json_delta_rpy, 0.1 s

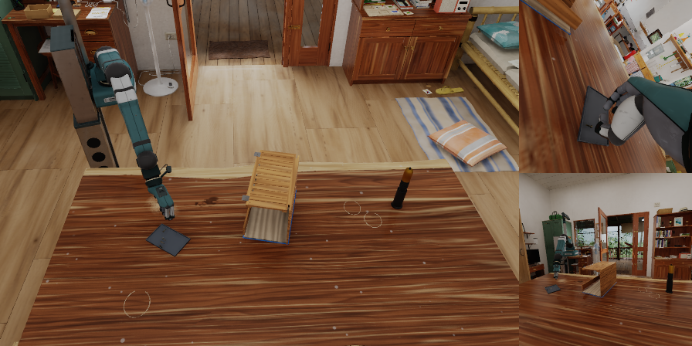R 147 -745 68, -13 -15 -98, 30 -95 10, 2, tips 17 34 106, 18 60 108, 6 43 74. Base. Camera 134 -1827 1282, 25 68 -69, 94 -34 1

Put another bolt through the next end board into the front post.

{"arm": {"position": {"x": -12.1, "y": -2.7, "z": 0.0}, "rotation": {"roll": 0.0, "pitch": 0.0, "yaw": -1.0}, "grip": 0.03}, "base": {"forward": -0.5, "left": 0.0, "turn_left": 0.0}}
